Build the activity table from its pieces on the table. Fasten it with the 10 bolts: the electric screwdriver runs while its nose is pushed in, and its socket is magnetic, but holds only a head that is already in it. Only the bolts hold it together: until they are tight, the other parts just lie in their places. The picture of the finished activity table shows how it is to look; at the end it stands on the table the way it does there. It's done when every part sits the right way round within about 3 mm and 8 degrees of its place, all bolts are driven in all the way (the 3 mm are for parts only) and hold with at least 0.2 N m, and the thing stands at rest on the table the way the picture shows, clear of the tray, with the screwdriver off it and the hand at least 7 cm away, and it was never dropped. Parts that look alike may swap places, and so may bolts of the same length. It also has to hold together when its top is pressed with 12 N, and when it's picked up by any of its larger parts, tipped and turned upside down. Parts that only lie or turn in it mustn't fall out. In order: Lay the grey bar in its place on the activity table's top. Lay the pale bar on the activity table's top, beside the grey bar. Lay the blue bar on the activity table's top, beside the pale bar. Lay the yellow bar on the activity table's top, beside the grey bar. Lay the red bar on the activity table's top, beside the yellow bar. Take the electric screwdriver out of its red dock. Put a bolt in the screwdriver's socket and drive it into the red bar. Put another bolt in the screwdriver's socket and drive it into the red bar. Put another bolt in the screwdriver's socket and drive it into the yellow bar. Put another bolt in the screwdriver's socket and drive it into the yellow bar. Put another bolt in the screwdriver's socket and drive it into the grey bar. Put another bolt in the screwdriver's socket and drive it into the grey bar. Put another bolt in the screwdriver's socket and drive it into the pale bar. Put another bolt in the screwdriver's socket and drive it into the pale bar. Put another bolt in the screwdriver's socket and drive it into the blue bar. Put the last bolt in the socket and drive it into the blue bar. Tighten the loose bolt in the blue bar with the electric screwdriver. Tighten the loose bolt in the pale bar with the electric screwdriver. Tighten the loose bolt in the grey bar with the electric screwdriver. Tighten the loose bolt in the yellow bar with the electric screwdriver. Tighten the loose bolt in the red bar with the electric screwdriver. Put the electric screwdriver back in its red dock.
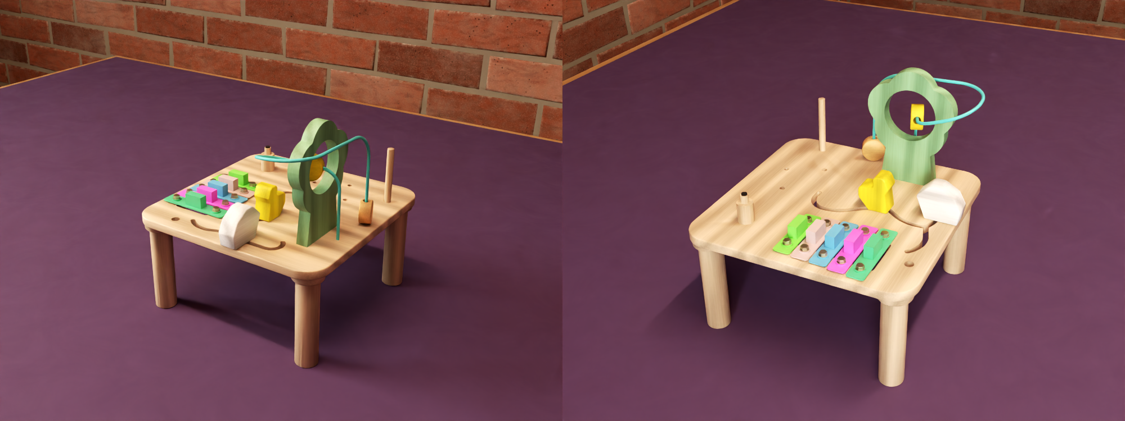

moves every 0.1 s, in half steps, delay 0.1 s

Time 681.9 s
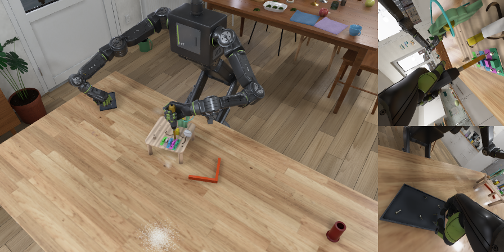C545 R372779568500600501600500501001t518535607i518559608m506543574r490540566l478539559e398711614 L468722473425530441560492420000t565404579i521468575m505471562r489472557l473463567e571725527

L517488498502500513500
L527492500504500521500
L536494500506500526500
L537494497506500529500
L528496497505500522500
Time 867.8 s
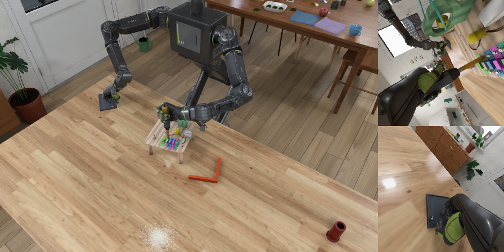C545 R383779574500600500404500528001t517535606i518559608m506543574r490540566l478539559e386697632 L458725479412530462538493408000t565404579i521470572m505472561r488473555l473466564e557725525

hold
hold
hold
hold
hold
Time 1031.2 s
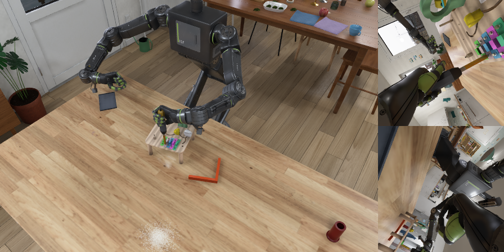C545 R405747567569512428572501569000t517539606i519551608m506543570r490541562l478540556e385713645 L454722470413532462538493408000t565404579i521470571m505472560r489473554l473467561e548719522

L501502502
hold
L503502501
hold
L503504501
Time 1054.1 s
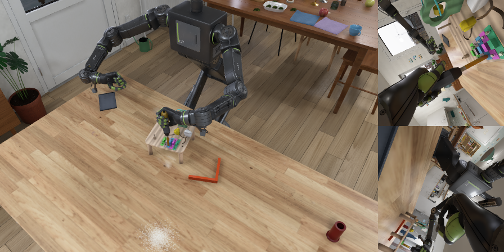C545 R405747567569512428572501569000t517539606i519551608m506543570r490541562l478540556e385713645 L458723468413532462538492408000t565404579i521470571m505472560r489473554l473468561e550719522

hold
hold
hold
hold
hold
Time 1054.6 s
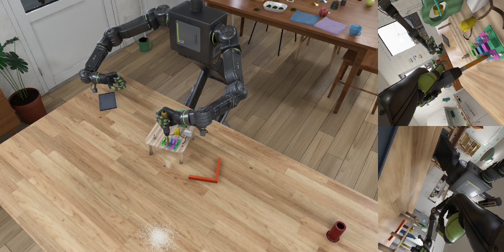C545 R405747567569512428572501569000t517539606i519551608m506543570r490541562l478540556e385713645 L458723468413532462538492408000t565404579i521470571m505472560r489473554l473468561e550719522

hold
hold
hold
hold
hold
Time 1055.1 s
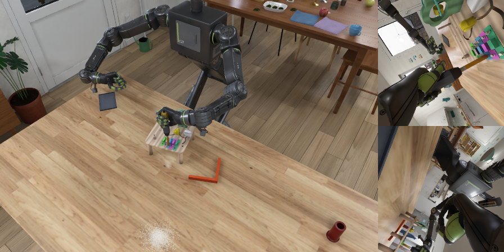C545 R405747567569512428572501569000t517539606i519551608m506543570r490541562l478540556e385713645 L458723468413532462538492408000t565404579i521470571m505472560r489473554l473468561e550719522

hold
hold
L501502502
L502504504
L502508504
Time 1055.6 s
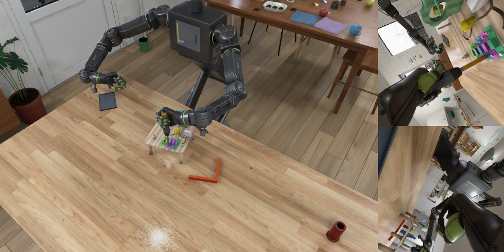C545 R405747567569512428572501569000t517539606i519551608m506543570r490541562l478540556e385713645 L458723468413532462538492408000t565404579i521470571m505472560r489473554l473468561e550719522

L502508504
hold
L501508502
L501510502
L501510502
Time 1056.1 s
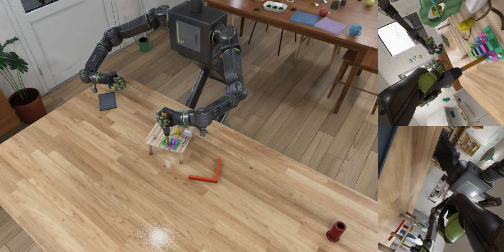C545 R405747567569512428572501569000t517539606i519551608m506543570r490541562l478540556e385713645 L458724469413532462538492408000t565404579i521470571m505472560r489473554l473468561e550719522

L501510502
L501510502
hold
hold
hold
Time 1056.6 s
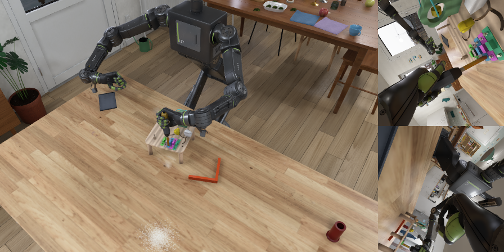C545 R405747567569512428572501569000t517539606i519551608m506543570r490541562l478540556e385713645 L458724469413532462538492408000t565404579i521470571m505472560r489473554l473468561e550720522

hold
Ll500499498
Ll500499498
hold
hold
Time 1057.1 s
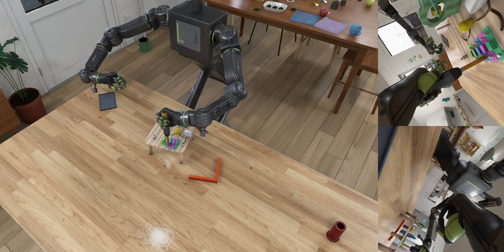C545 R405747567569512428572501569000t517539606i519551608m506543570r490541562l478540556e385713645 L458724469413532462538492408000t565404579i521470571m505473560r489473553l473468561e550720522

hold
hold
hold
hold
hold
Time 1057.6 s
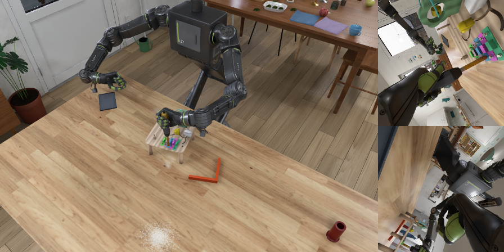C545 R405747567569512428572501569000t517539606i519551608m506543570r490541562l478540556e385713645 L458724469413532462538492408000t565404579i521470571m505473560r489473553l473468561e550720522

hold
hold
hold
hold
hold
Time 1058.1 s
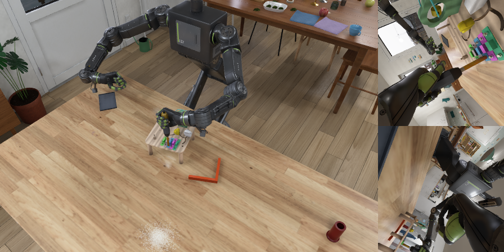C545 R405747567569512428572501569000t517539606i519551608m506543570r490541562l478540556e385713645 L458724469413532462538492408000t565404579i521470571m505473560r489473553l473468561e550720522

L504502503
L505490504
L493490504501500493500
L472500503500500478500
L459506503501500466500
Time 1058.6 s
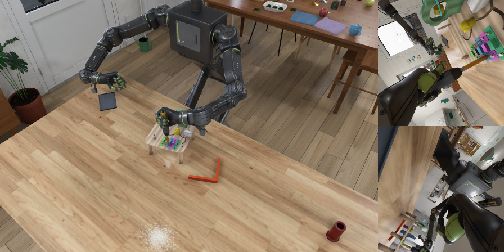C545 R405747566569512428572501569000t517539606i519551608m506543570r490541562l478540556e385713645 L456724469415536462537491408000t565404579i521470571m505473560r489473554l473468560e549719522

L459510503501500462500
L459512503501500462500
L462514504500498464500
L472504503500498473500
L490488503499500485500
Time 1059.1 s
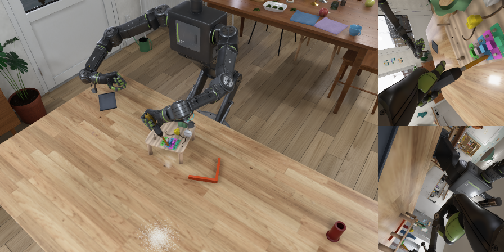C545 R405747567569512428572501569000t517539606i519551608m506543570r490541562l478540556e385713646 L446729469431562462532479408000t565404579i521470572m505472560r489473554l473468561e533707519

L506476504499500498500
L517474503500498509500
L529476499500498518500e540514495
L539478498501500524500
L546478494501502529500
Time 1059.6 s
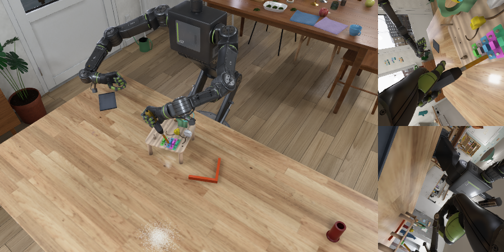C545 R405747567569512428572501569000t517539606i519551608m506543570r490541562l478540556e385712646 L449724468428557461534481408000t565404579i521470572m505472560r489473554l473468561e534705519

L551482494502502530500
L546486494499500530500
L538494499500500527500
L528498502499500521500
L521500501501500515500
